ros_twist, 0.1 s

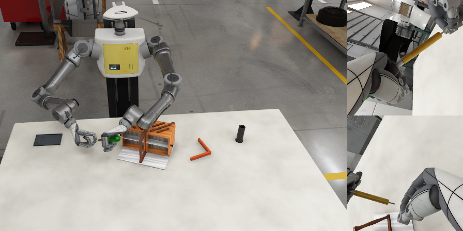R 713 -155 145, 13 97 -23, 66 -26 -71, 0, tips 18 44 123, 20 56 123, 7 47 75, -11 45 67. L 855 -89 184, 64 -15 -75, -17 92 -34, 0, tips 23 -65 115, 22 -42 71, 6 -40 72, -10 -39 64. Base. Camera 2077 -5 1333, -78 15 -60, 15 99 5

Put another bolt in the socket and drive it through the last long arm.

right_twist: {linear: {x: -0.070, y: -0.086, z: -0.043}, angular: {x: -0.30, y: 0.04, z: -0.22}}
right_gripper: {position: 0.000}
right_thumb: {thumb_x: -0.005, thumb_y: -0.028, thumb_z: 0.005}
right_index: {index_x: -0.005, index_y: 0.030, index_z: -0.002}
right_middle: {middle_x: 0.000, middle_y: 0.000, middle_z: 0.010}
right_ring: {ring_x: 0.000, ring_y: -0.005, ring_z: 0.015}
left_twist: {linear: {x: -0.022, y: 0.084, z: 0.064}, angular: {x: 0.12, y: -0.19, z: -0.14}}
left_gripper: {position: 0.000}
left_thumb: {thumb_x: 0.000, thumb_y: 0.000, thumb_z: 0.000}
left_index: {index_x: 0.000, index_y: 0.000, index_z: 0.000}
left_middle: {middle_x: 0.000, middle_y: 0.000, middle_z: 0.000}
left_ring: {ring_x: 0.000, ring_y: 0.000, ring_z: 0.000}
cmd_vel: {linear: {x: 0.000, y: 0.000}, angular: {z: 0.00}}
